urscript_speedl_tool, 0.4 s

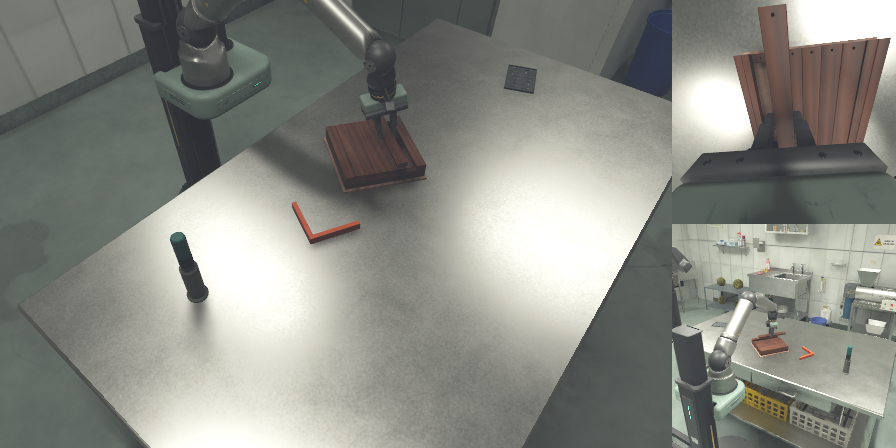R 139 825 1058, 16 99 4, -96 17 -24, 26. Base. Camera 933, 0 75 66, 100 0 0

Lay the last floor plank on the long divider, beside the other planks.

speedl(in_tool([0.000, 0.000, 0.000, 0.00, 0.00, 0.00]), a=5)
rq_move(255)
set_base([-0.002, 0.140, 0.000])
